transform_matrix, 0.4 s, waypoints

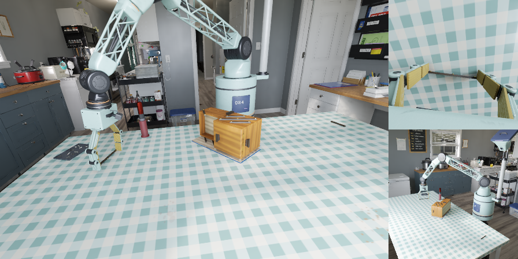R 577 -761 12, -2 -9 -100, 96 -27 1, 154. Base. Camera 1327 -423 430, -92 7 -39, 10 99 -6
matrix: 0.273 0.962 -0.019 0.577 0.958 -0.273 -0.090 -0.761 -0.092 0.007 -0.996 0.012; gripper: 0.154
base: 0.000 0.000 0.000

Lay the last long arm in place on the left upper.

matrix: 0.435 0.878 0.198 0.576 0.881 -0.461 0.109 -0.762 0.187 0.127 -0.974 0.028; gripper: 0.143
